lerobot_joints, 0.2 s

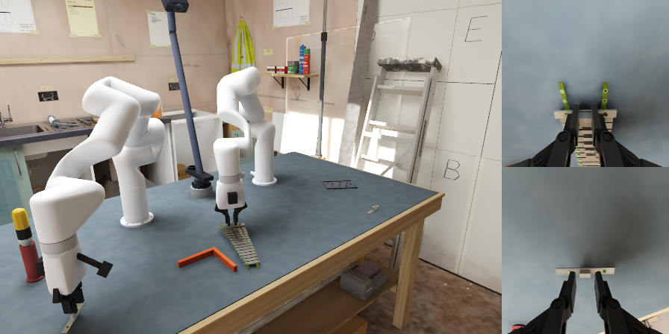R joints 6 35 -46 113 34 47 67, 486 -642 56, 0 1 -100, 81 -59 0, 27. L joints 89 29 -37 118 26 41 -169, 362 -83 45, 0 0 -100, 42 91 0, 17. Camera 1304 -710 613, -75 58 -31, 61 79 -2
{"right_j1.pos": 6.2, "right_j2.pos": 34.6, "right_j3.pos": -46.4, "right_j4.pos": 112.7, "right_j5.pos": 34.2, "right_j6.pos": 47.4, "right_j7.pos": 66.7, "right_grip.pos": 30, "left_j1.pos": 89.2, "left_j2.pos": 29.3, "left_j3.pos": -36.8, "left_j4.pos": 117.6, "left_j5.pos": 26.1, "left_j6.pos": 41.3, "left_j7.pos": -169.2, "left_grip.pos": 19}

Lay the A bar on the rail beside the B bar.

{"right_j1.pos": 6.2, "right_j2.pos": 34.6, "right_j3.pos": -46.4, "right_j4.pos": 112.7, "right_j5.pos": 34.2, "right_j6.pos": 47.4, "right_j7.pos": 66.7, "right_grip.pos": 30, "left_j1.pos": 88.7, "left_j2.pos": 29.8, "left_j3.pos": -36.1, "left_j4.pos": 117.7, "left_j5.pos": 26.6, "left_j6.pos": 40.6, "left_j7.pos": -169.6, "left_grip.pos": 10}
